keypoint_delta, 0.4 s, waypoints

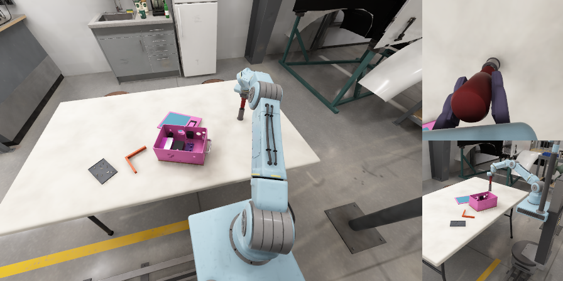R 231 610 850, 25 89 37, 84 -1 -54, 34. Base. Camera 1561, 0 78 63, 100 0 0

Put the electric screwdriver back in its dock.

R499507500529500482472500518 B500500500
